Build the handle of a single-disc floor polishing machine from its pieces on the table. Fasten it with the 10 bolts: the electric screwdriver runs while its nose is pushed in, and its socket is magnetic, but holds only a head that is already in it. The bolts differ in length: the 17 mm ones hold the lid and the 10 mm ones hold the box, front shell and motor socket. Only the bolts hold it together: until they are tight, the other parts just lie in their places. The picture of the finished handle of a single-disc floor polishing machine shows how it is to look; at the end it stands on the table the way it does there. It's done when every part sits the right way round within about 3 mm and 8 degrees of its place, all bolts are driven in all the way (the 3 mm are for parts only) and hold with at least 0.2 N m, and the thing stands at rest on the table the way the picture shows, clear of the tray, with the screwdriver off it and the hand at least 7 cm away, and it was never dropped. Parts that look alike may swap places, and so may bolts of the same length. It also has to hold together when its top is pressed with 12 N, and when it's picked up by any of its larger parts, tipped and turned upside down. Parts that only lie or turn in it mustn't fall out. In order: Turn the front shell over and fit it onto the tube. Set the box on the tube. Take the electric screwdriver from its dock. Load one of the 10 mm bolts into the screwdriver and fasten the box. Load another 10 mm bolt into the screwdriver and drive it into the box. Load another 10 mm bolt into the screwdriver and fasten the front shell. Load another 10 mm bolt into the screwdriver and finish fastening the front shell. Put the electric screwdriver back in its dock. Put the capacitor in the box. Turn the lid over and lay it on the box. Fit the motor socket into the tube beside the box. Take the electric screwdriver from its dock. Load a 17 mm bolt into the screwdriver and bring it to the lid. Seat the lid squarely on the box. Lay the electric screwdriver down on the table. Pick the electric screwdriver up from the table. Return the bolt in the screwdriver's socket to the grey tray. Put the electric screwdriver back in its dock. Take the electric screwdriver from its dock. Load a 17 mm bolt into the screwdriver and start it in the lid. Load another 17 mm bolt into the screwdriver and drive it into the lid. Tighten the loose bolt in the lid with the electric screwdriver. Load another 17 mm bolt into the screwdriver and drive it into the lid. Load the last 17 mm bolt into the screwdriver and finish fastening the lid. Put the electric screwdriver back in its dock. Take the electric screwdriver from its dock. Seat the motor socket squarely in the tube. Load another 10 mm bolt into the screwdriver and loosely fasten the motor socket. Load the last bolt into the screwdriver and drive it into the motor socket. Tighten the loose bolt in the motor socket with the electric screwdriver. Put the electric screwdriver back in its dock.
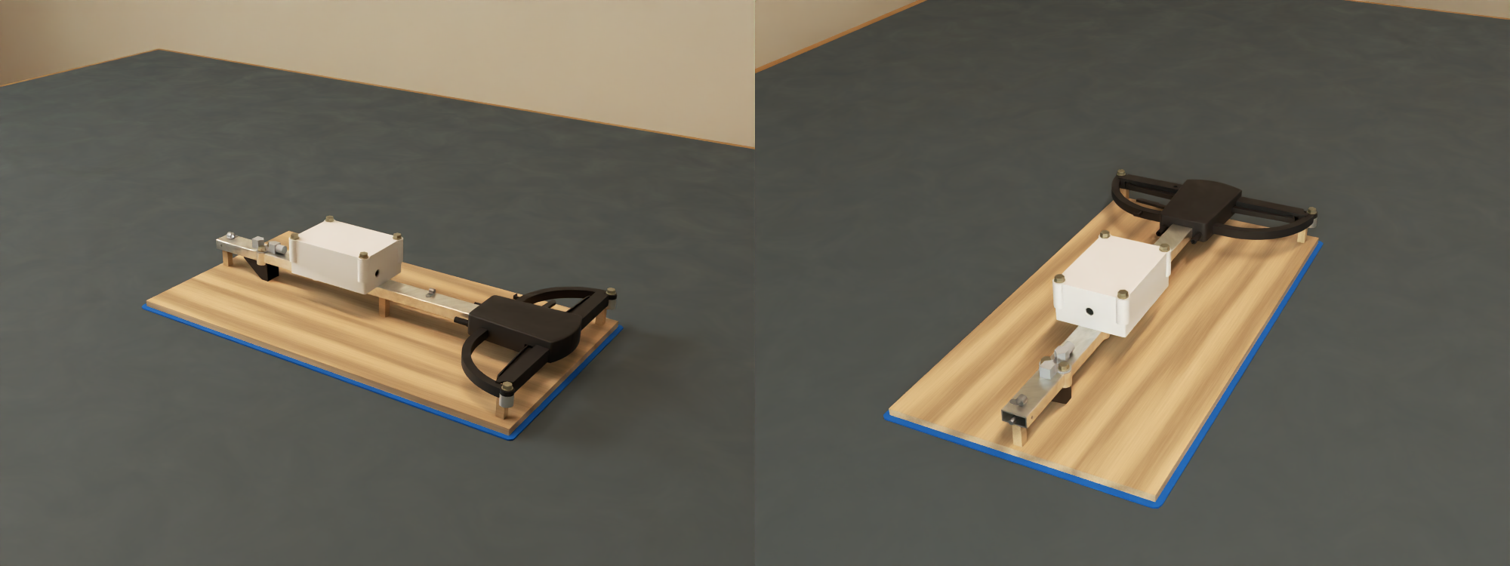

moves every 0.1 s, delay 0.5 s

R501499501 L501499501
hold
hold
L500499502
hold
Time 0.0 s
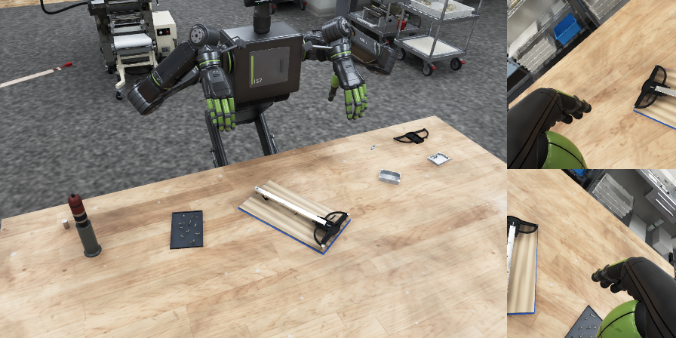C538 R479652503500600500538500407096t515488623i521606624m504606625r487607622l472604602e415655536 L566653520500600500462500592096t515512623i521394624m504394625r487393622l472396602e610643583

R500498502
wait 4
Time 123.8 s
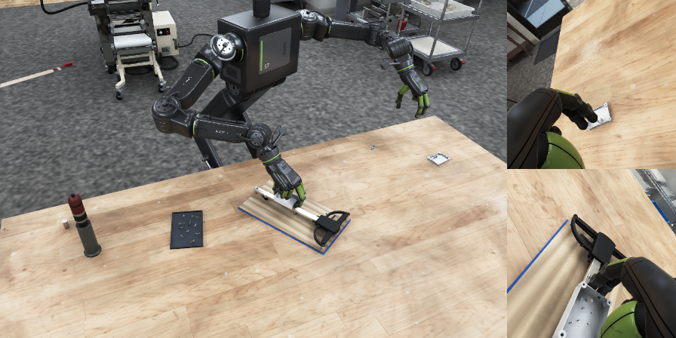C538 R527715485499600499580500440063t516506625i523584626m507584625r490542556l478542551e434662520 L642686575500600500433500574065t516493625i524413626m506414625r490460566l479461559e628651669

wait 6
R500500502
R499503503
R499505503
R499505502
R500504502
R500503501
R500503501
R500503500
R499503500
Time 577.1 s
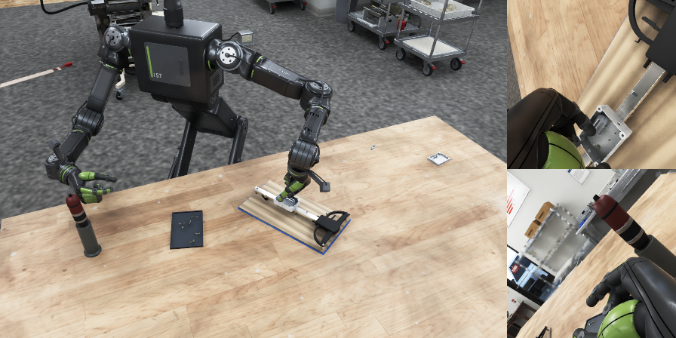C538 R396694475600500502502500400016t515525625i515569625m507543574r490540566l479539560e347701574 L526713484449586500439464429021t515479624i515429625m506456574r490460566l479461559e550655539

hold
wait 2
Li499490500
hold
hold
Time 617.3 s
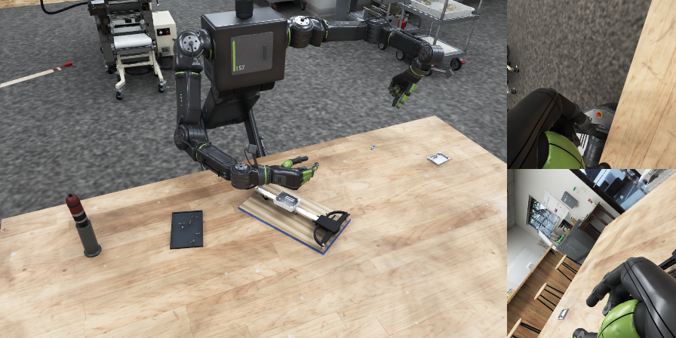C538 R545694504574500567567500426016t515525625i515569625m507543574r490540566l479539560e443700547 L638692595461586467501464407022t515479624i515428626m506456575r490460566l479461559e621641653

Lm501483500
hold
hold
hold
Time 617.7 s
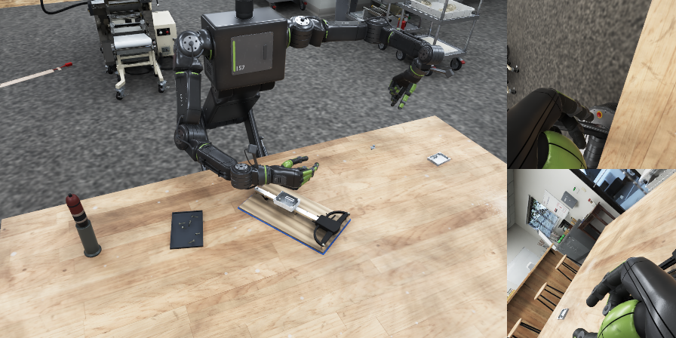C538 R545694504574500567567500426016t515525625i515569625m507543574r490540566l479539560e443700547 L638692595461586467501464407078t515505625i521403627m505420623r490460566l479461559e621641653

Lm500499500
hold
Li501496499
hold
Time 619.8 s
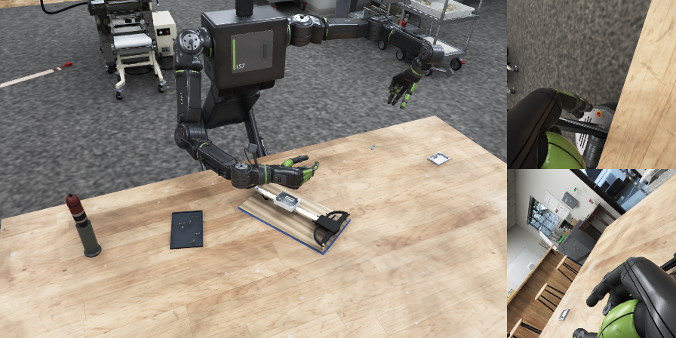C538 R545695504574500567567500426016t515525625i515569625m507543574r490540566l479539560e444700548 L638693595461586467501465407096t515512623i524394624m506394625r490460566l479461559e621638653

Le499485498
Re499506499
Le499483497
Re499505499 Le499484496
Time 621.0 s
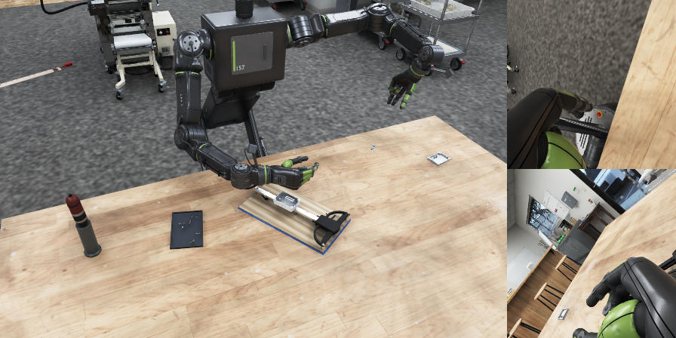C538 R545694504574500567567500426016t515525625i515569625m507543574r490540566l479539560e444700547 L638692595461586466501464407096t515512623i524394624m506394625r490460566l479461559e620627652

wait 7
Lt500496501i500504501m500505500
L501500498499504498500
L504501494497510495500e501502497
L509503489495518490500e501506496
L514506484494525486500e501508496
L516506482493530484500e502510498
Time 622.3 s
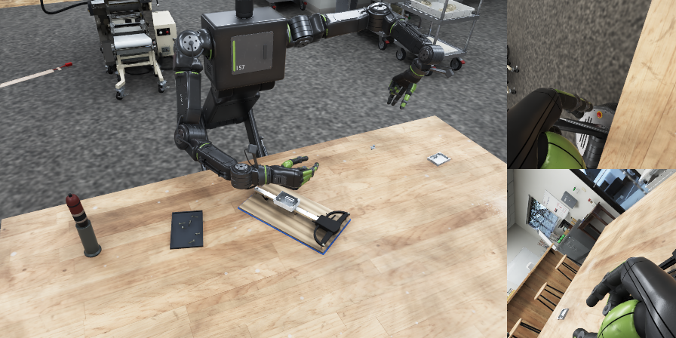C538 R545694504574500567567500426016t515525625i515569625m507543574r490540566l479539560e444700547 L638692595461586467501464407096t515511623i524396625m506395625r490460566l479461559e620628652

L516506481493533484500t500494501i500505500m500505500e501511501
L517508480493535484500t500486501i500512500m500512500
L518509480493535484500t500487500i500511500m500512500
L518507480494536484500t500498500i500499500m500501500
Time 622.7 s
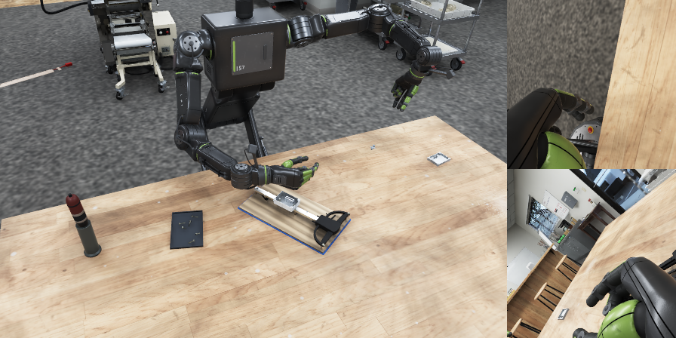C538 R545695504574500567567500426016t515525625i515569625m507543574r490540566l479539560e443701547 L642695591465589471473460412095t515508624i524398625m506398625r490460566l479461559e621630651

L518508481495536485500t500487500i500506500m500507500r500500498l500500499
L518507480496537486500t501474498i499515500m500514499r500500497l500500497
L517507479497537487500t502464494i499521499m500520497r500500497
L517507479498537488500t500509499i500498499m500498500r500500502l500500502
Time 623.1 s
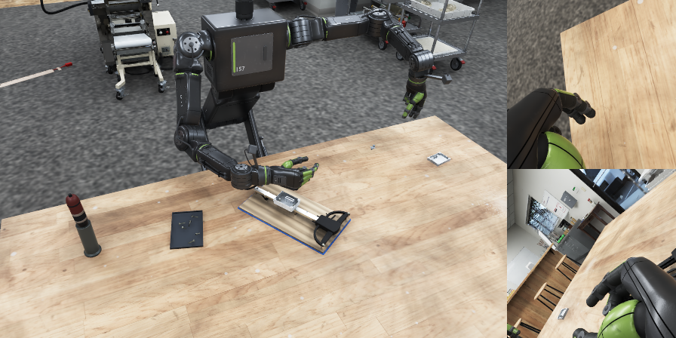C538 R545694504574500567567500426016t515525625i515569625m507543574r490540566l479539560e443701547 L651698582473594478426465442072t515496625i524409625m506409625r490460566l479461559e621633651

L518507478498538488500i501491500r500500502l500500502
L518507478499538489500t499523502r500500502
L517507479500538490500r500500501l500500501
L516506481501535491500i500499500m500499500
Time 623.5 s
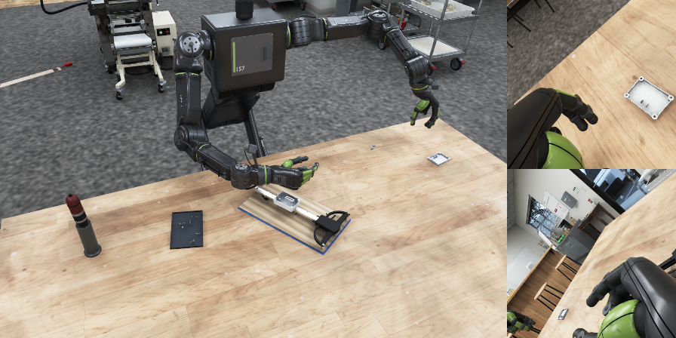C538 R545694504574500567567500426016t515525625i515569625m507543574r490540566l479539560e443701547 L659702574481597486402480492034t516472623i523423626m506423624r490460563l479461557e621635651

L516506483501533492500
L515506484501529494500
L513508487501525495500
L509508491501518496500
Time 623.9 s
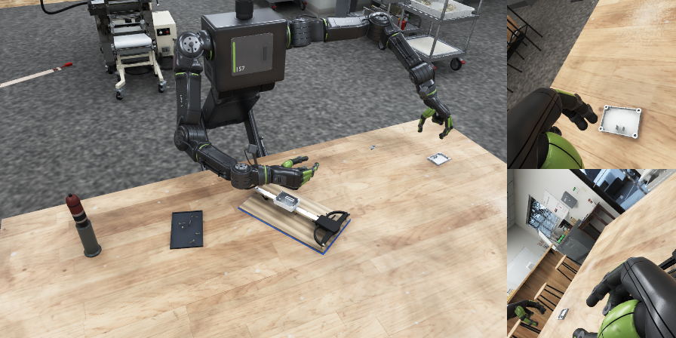C538 R545694504574500567567500426016t515525625i515569625m507543574r490540566l479539560e443701547 L667706565490599494412494546064t515493624i524414626m506414625r490460566l478461559e622636648

L504507496500510497500
L500503499500504499500
hold
hold
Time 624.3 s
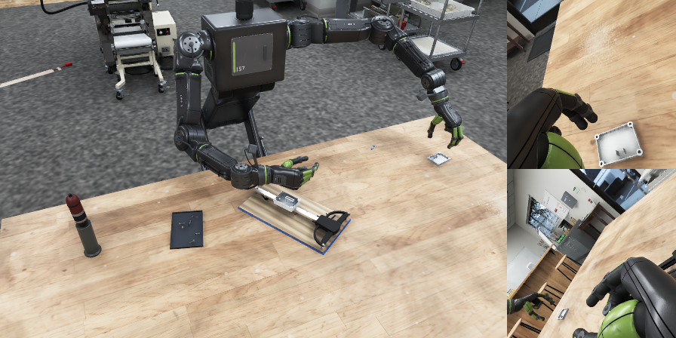C538 R545694504574500567567500426016t515525625i515569625m507543574r490540566l479539560e443701547 L675711558498600499442499581065t515494624i524413626m506414625r490460566l478461560e622637639

hold
L499499500
hold
hold
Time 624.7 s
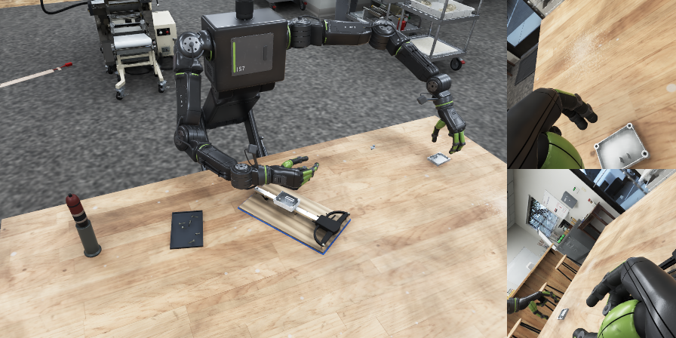C538 R545694504574500567567500426016t515525625i515569625m507543574r490540566l479539560e443701547 L675713557500600500447500585065t515494624i524413626m506414625r490460566l478461560e622639636

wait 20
L498501500
L498506499
L497512498500501499500
L497517497
L496519497
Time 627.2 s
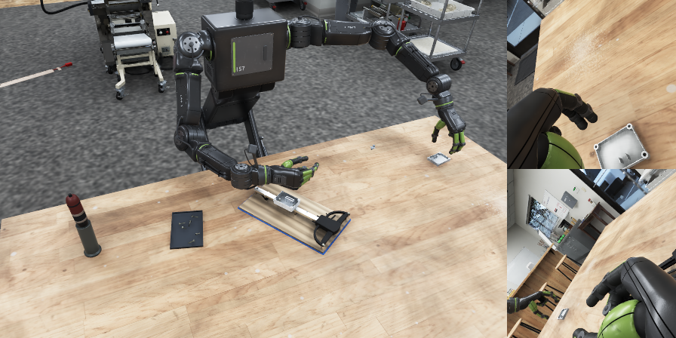C538 R545694504574500567567500426016t515525625i515569625m507543574r490540566l479539560e443701547 L675713557500600500447500585065t515494624i524413626m506414625r490460566l478461560e622639636

L497518498500501500500e499507489
L499513500
L498507500
L498503501
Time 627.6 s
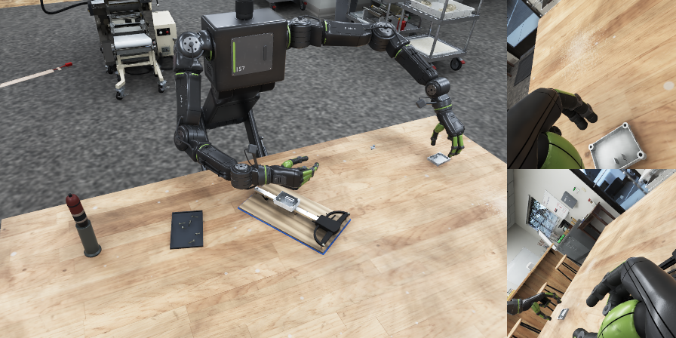C538 R545694504574500567567500426016t515525625i515569625m507543574r490540566l479539560e443701547 L675718556500600500448500585065t515494624i524413626m506414625r490460566l478461560e622641634

L498501501
hold
hold
hold
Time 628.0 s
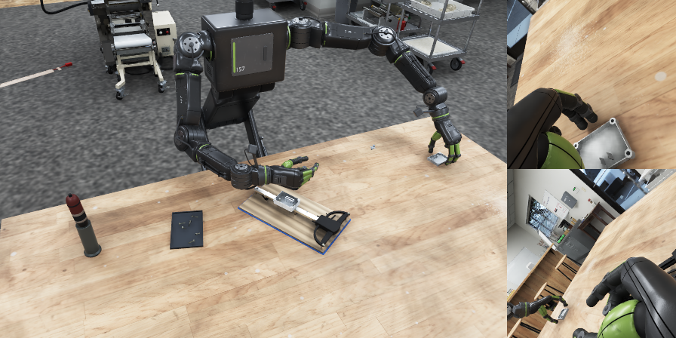C538 R545694504574500567567500426016t515525625i515569625m507543574r490540566l479539560e443701547 L675725555500600500448500586065t515494624i524413626m506414625r490460566l478461560e622644631

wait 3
L499499501
L499500501
hold
L498499500t500494500i500505500m500505500
hold
Lt500495500i500505500m500505500
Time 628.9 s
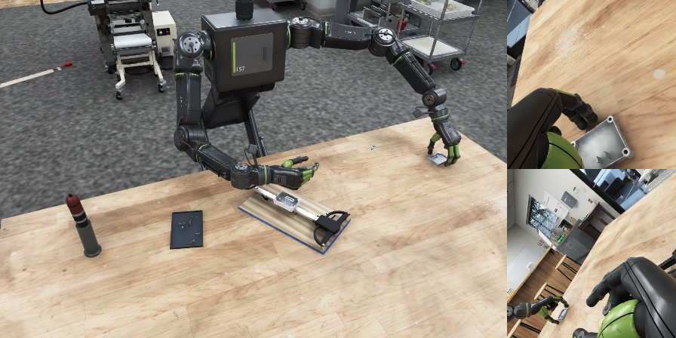C538 R545694504574500567567500426016t515525625i515569625m507543574r490540566l479539560e443701547 L675726555500600500448500586065t515494624i524413626m506414625r490460566l478461560e622644631

Lt500495500i500505500m500505500
Li500505500m500505500
Lt500496500i500505500m500505500
Lt500496500i500505500m500505500
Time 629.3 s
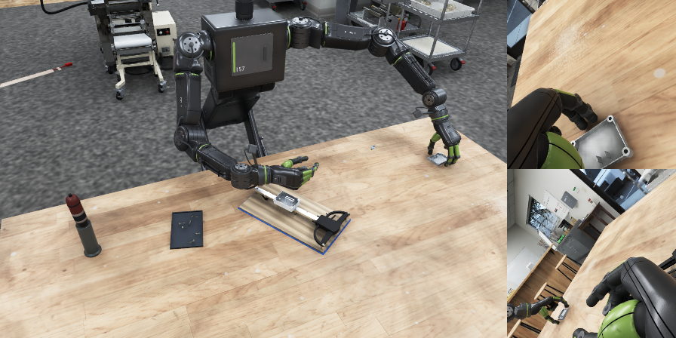C538 R545694504574500567567500426016t515525625i515569625m507543574r490540566l479539560e443701547 L675726555500600500448500586060t515491624i524416625m506416625r490460566l478461560e622644631

Lt500501500i500505500m500501500
Li500505500m500499500
Li500506500
Li500506500
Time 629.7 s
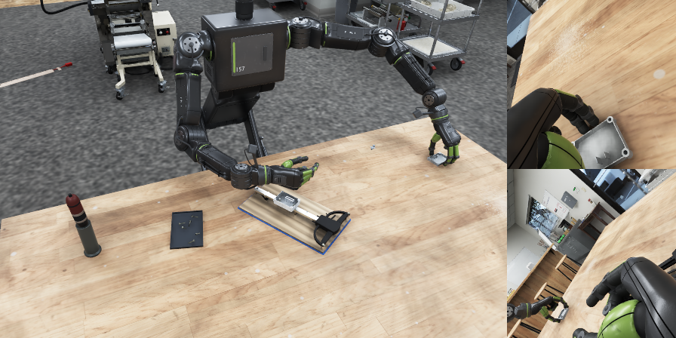C538 R545694504574500567567500426016t515525625i515569625m507543574r490540566l479539560e443701547 L675726555500600500448500586049t515485624i524420626m506422625r490460566l478461560e622644631

Lt500499500i500501500
L499498501t500494500i499502500m500502500r500500499l501500499
L499495501t501489499i499504499m500505499r500500497l501500497
L499487501m500504499
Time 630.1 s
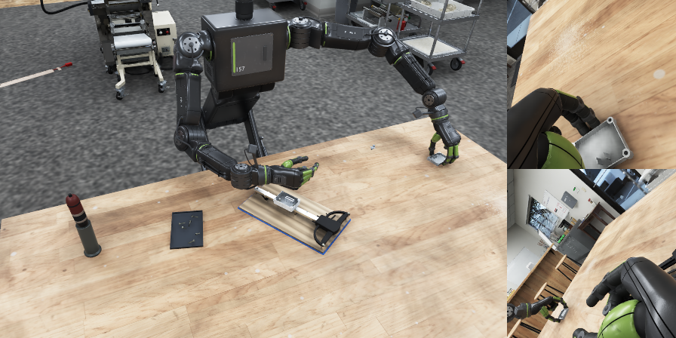C538 R545694504574500567567500426016t515525625i515569625m507543574r490540566l479539560e443701547 L675726555500600500448500586048t515486624i524424626m506423625r490460566l478461560e622644631

L499477501t501490499i499507499m500504499r500500497l501500497
L499474501r500500497l501500497
L499477500r500500497
L499485500r500500497l500500498
